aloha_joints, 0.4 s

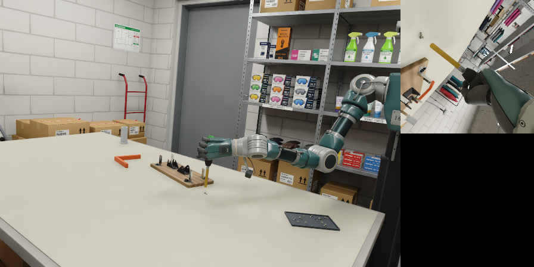R joints 26 12 26 74 -61 -40 -34, 568 -608 155, -18 -98 -9, 98 -17 -13, 0, tips 35 64 103, 20 38 67, 5 36 67, -10 33 63, -22 32 60. Torso joints 698. Base. Camera 1483 64 420, -79 -58 -18, -60 79 9
[0.461, 0.217, 0.451, 1.291, -1.066, -0.701, -0.596, 0.00, 0.035, 0.064, 0.103, 0.020, 0.038, 0.067, 0.005, 0.036, 0.067, -0.010, 0.033, 0.063, -0.022, 0.032, 0.060, 0.698, 0.000, 0.000, 0.000]

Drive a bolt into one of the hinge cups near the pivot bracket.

[0.463, 0.221, 0.452, 1.315, -1.027, -0.710, -0.641, 0.00, 0.034, 0.065, 0.102, 0.020, 0.047, 0.056, 0.006, 0.044, 0.060, -0.011, 0.044, 0.054, -0.022, 0.040, 0.049, 0.698, 0.000, 0.000, 0.000]
